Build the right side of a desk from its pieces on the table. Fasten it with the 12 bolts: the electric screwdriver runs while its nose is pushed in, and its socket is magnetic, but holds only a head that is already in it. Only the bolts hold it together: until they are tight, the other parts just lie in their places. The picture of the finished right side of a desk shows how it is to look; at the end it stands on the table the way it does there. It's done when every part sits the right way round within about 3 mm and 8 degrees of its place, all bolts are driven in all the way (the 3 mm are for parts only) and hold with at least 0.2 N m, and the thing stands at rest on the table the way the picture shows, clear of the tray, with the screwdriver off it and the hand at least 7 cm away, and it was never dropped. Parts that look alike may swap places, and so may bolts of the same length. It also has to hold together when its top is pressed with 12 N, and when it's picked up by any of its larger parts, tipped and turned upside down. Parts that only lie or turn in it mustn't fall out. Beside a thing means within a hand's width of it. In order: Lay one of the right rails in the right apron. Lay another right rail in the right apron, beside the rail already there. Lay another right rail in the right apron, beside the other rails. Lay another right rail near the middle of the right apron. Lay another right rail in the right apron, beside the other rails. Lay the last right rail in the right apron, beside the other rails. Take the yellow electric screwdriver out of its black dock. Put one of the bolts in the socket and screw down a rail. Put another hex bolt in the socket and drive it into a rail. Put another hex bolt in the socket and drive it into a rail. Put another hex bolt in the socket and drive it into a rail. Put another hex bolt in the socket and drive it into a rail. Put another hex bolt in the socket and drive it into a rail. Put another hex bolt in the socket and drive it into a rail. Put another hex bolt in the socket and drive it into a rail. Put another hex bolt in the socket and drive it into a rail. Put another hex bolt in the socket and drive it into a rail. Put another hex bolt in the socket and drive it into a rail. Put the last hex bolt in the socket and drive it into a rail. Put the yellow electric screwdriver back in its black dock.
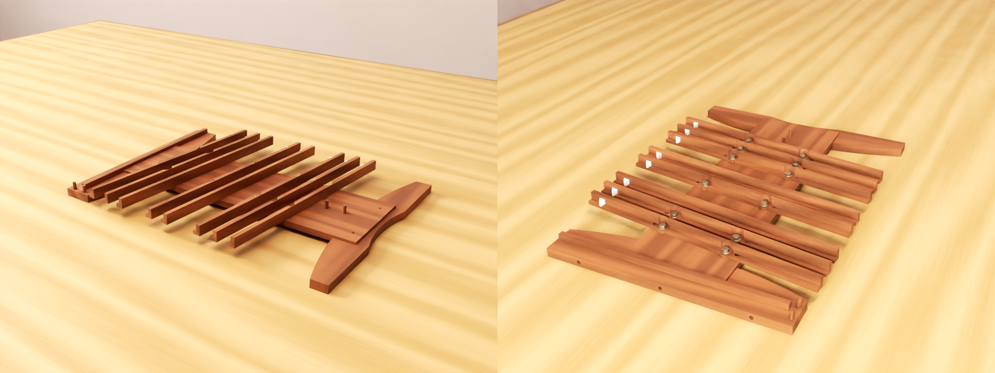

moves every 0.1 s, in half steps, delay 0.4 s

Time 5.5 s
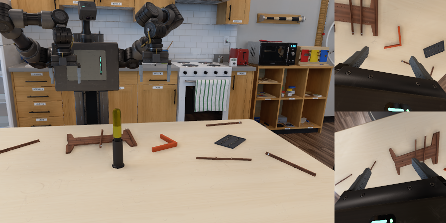C515 R381557579500600500598500521110e322485564 L489549560500600500598500521110e504478620

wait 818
R500498500 L500498500
R500492500 L500492500
R500478500e500478500 L500478500e500478500
R500462500e499462498 L498462501e502460499
R500450500e501448498 L498448501e504446499
R499444502e501442498 L501444502e504442499
R500436500e499434498 L500436500e502434499
R500430500e501428496 L500430500e504426499
R498430501e502426491 L500430500e507424496
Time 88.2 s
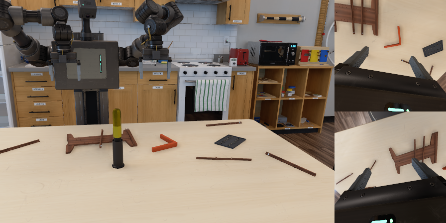C515 R382552579500600501598499521110e322478564 L489544560500600500598500521110e504471620

R499434502e503426489 L500434500e513424494
R500442500e504430484 L498442501e516428491
R500450500e505436482 L500450500e518434491
R500464500e505448480 L499464498e520446490
R500478500e505462480 L499478498e520460490
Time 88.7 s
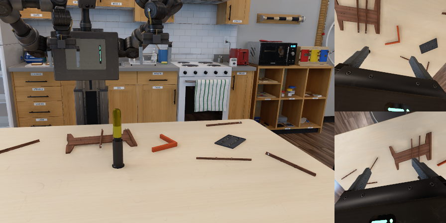C515 R381535579500600500598500521110e321462566 L489527561500600499598500521110e502456621

Re504480482 Le518476491
hold
hold
hold
hold
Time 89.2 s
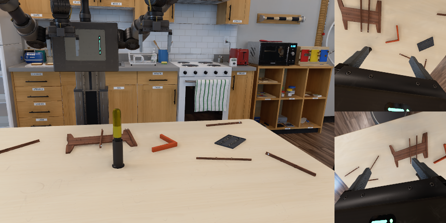C515 R381525579500600500598500521110e322453564 L489517561500600500598500521110e504446620

hold
hold
hold
hold
hold
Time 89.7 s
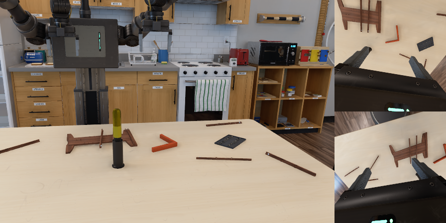C515 R381525579500600500598500521110e322452564 L489517560500600500598500521110e504446620

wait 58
R498502499500504500500
R495508497500512500500e493490506
R491518490500524500460e486482510
R483530484500540500460e480484510
R477542477500554500460e475488509
